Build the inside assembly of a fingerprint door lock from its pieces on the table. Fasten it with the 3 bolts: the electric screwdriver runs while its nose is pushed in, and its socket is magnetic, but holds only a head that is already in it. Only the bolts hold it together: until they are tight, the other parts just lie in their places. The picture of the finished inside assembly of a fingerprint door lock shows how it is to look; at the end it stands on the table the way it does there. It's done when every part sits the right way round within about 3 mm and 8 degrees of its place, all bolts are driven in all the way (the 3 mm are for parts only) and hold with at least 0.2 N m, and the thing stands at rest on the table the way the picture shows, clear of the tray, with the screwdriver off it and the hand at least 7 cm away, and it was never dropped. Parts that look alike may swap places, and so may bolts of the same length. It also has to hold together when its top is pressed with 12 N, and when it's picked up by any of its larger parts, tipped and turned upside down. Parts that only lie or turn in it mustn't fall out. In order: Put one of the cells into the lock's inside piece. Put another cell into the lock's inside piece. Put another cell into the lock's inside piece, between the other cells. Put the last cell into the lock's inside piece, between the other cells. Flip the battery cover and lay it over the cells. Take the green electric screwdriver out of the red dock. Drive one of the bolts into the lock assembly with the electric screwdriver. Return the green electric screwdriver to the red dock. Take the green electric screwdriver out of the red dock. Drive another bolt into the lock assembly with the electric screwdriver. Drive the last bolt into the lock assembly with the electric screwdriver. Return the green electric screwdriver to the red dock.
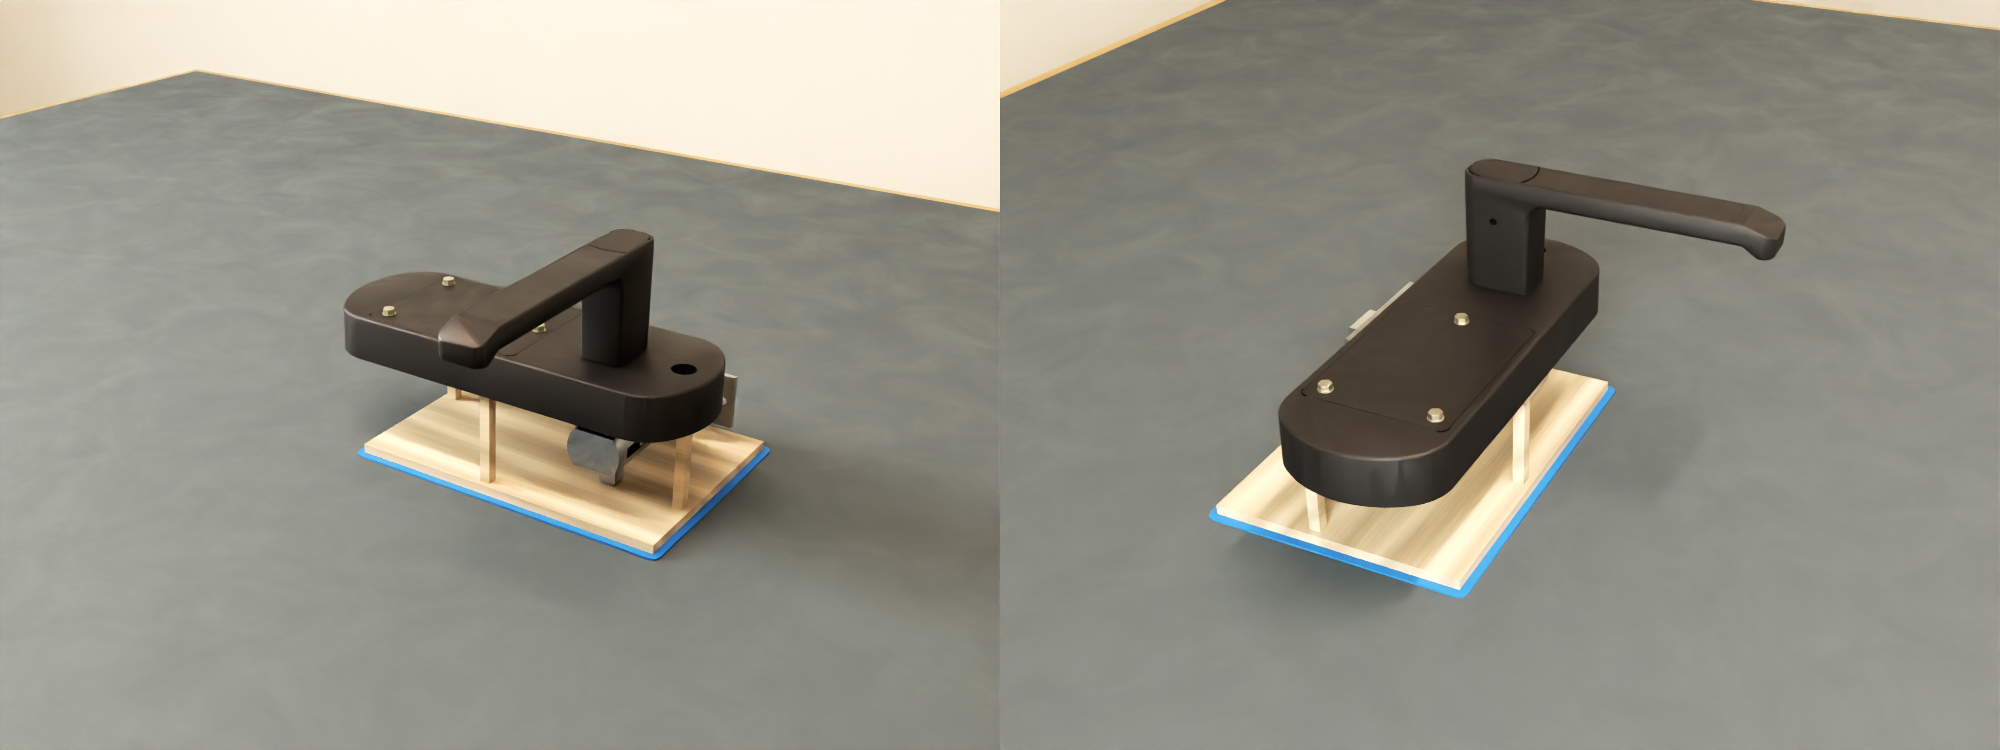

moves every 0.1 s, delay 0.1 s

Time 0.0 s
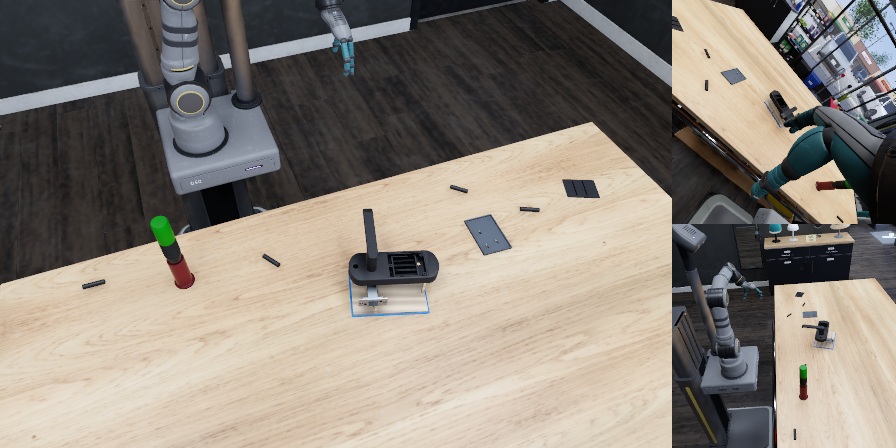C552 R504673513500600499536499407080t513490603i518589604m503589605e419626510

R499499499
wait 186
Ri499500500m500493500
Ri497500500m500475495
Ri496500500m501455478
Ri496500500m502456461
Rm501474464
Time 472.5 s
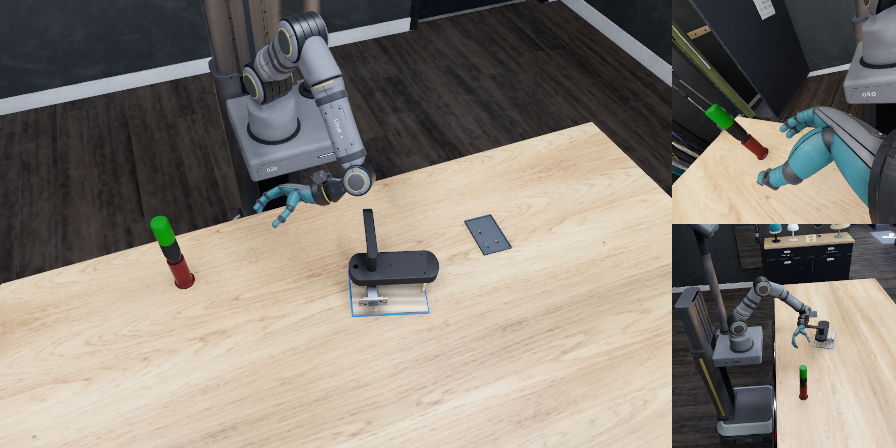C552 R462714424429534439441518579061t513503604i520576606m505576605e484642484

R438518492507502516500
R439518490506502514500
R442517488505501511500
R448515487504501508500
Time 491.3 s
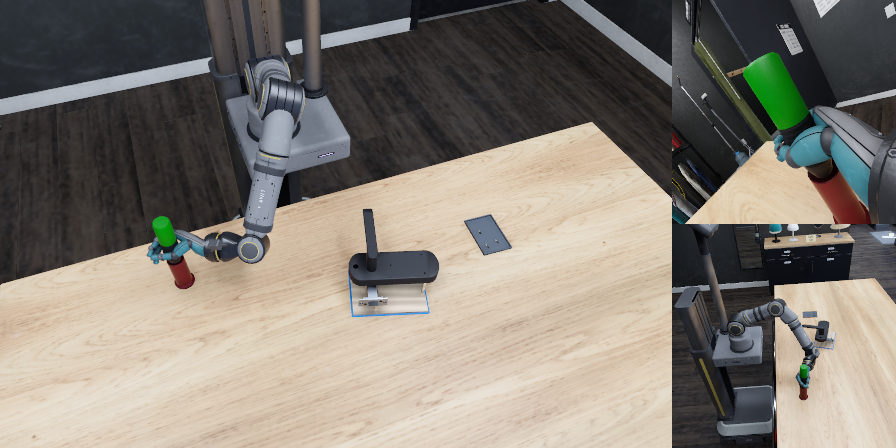C552 R403725404419518444442490581000t514541600i519548602m504534601e473664461

hold
Rt492512494
Ri500493497
hold
hold
Ri499495498
hold
hold
Ri499494498m500501502
hold
hold
Rm500501501
hold
hold
hold
hold
hold
hold
hold
hold
Rm500501502
Rt492512493
Ri499493497
hold
hold
hold
Ri499494498
Rm500502502
hold
hold
hold
hold
hold
hold
hold
hold
hold
hold
Ri499493497
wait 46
Rt492513493
hold
hold
hold
hold
hold
hold
hold
hold
hold
hold
R500499500t492512494i499494498
R500497500t492511494i499495498
R500493500
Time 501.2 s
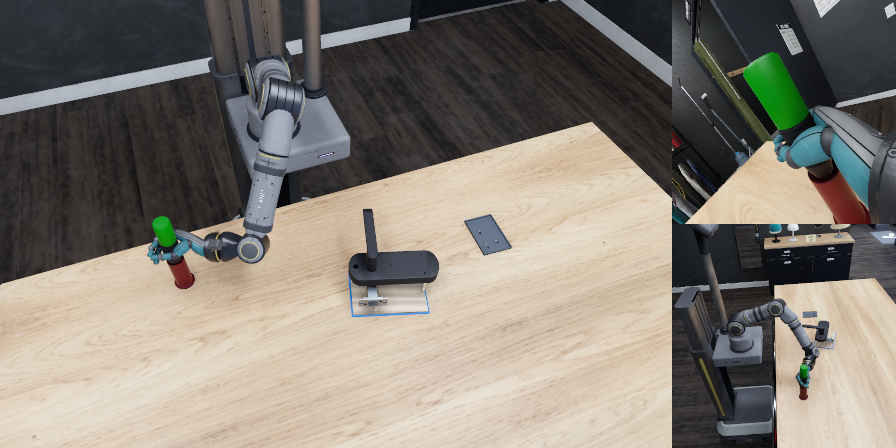C552 R403725404419519444442490581000t513541600i519548602m504534601e473664461

R501486501t492511495
R500478501t492510495
R500469501i499495498m501503503
R500462500
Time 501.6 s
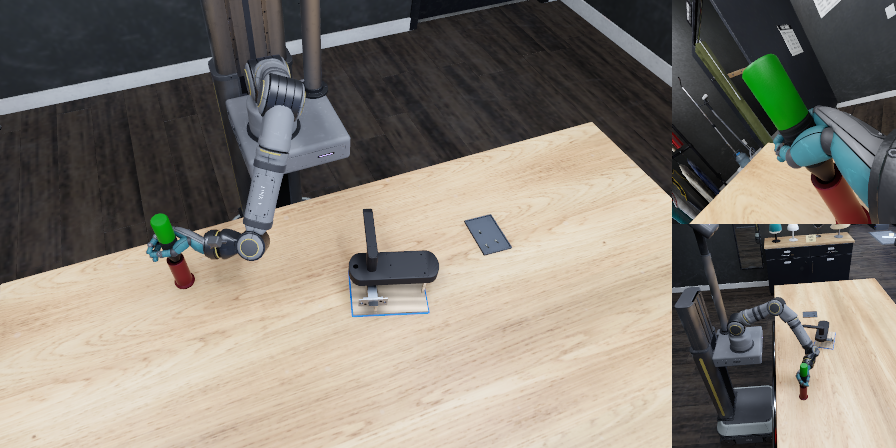C552 R403721404419518444442490581000t513541600i519548602m504534601e473662462

R501456500501500499500
R504455501501500498500t492510495m501504503
R509458504501498496500
R517467508501495495500
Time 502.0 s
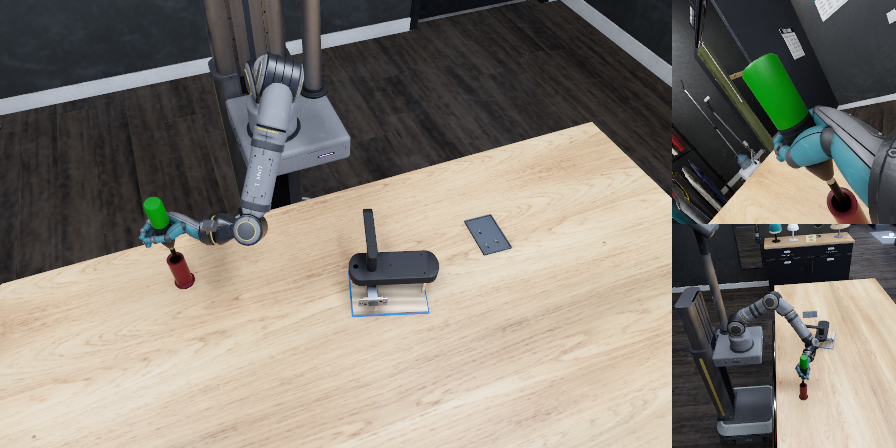C552 R404708404419519444442490581000t514541600i519548602m505534601e472653468

R529479512503491492500
R540491515505487490500
R549501516507484488500
R552508515507482489500
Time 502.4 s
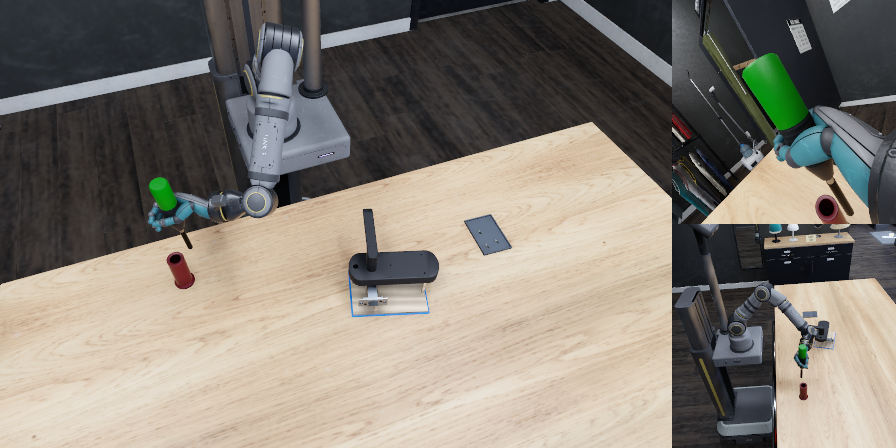C552 R413699407427527438434493575000t514541600i519549602m505534601e473641478

R550513513507483490500
R543513511507485492500
R532510508506489494500
R521507505504492497500i499495498
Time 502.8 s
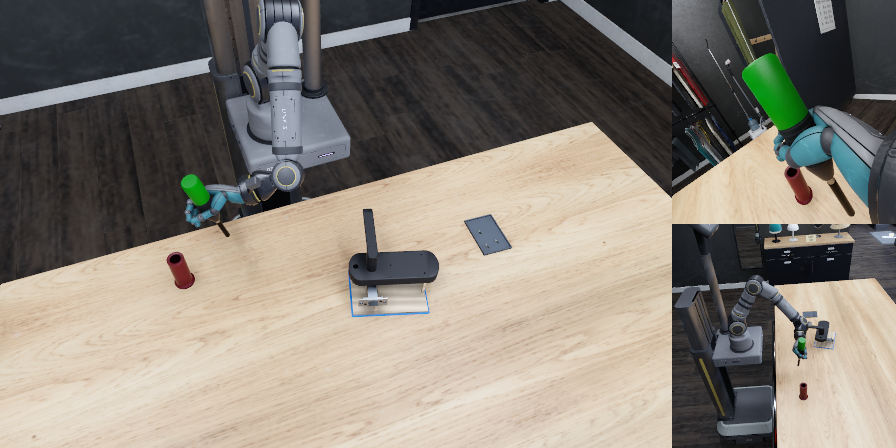C552 R431703412445540427419496559000t514541600i519549602m505534601e473634489

R511504503
R504501501501498499500
hold
hold
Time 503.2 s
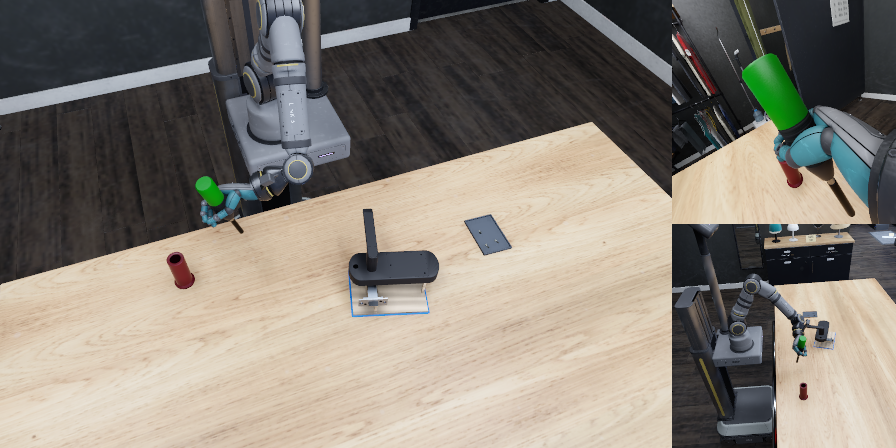C552 R436705414451544425415496553000t514541600i519549602m505534601e473633492

hold
R500499500
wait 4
B500502500
B500509500
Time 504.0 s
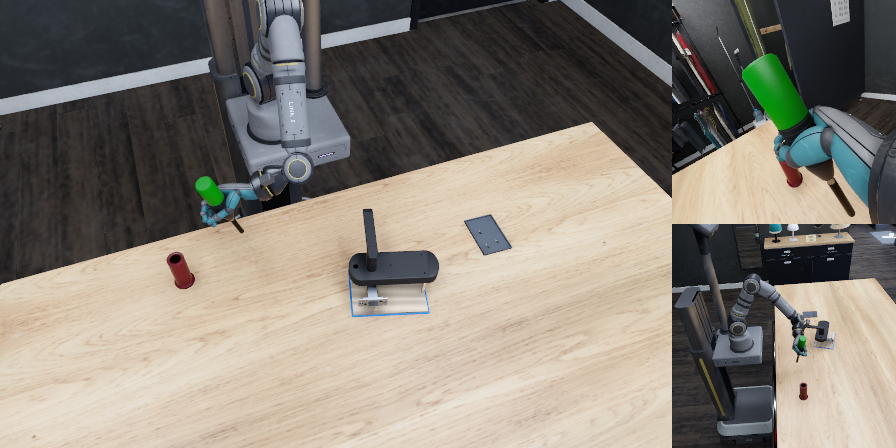C552 R436705414451544425415496553000t514541600i519549602m505534601e472633492

B500520500
B500531500
B500541500
B500550500
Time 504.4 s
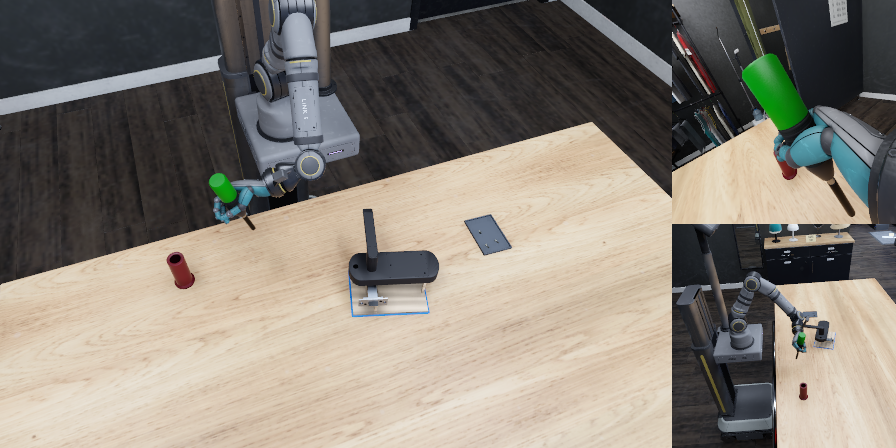C552 R445705417451544425415497553000t514541600i519549602m505534601e479633494

B501558500
B501564501
B500568501
B500570500
